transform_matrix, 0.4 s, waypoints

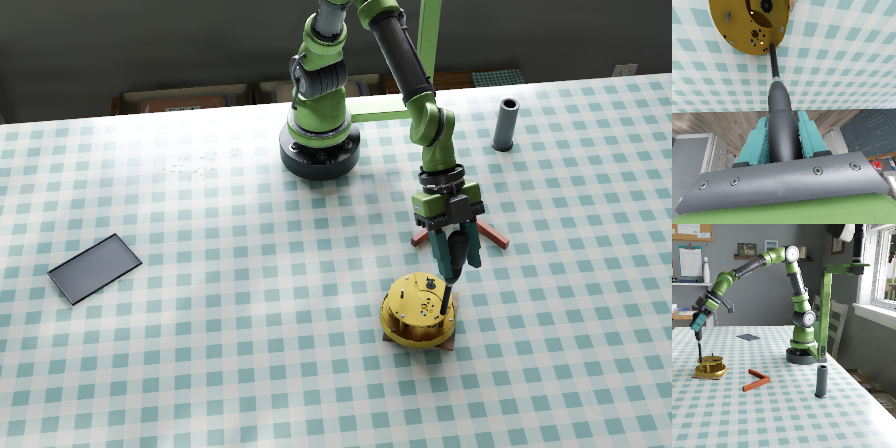R 488 172 978, 55 16 -82, -28 96 0, 39. Camera 1229 -98 1974, -64 7 -76, 11 99 0
matrix: -0.783 -0.282 0.554 0.488 -0.231 0.959 0.162 0.172 -0.577 -0.001 -0.817 0.978; gripper: 0.039

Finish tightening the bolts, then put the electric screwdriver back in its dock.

matrix: -0.783 -0.284 0.553 0.470 -0.233 0.959 0.162 0.180 -0.576 -0.002 -0.817 0.995; gripper: 0.029
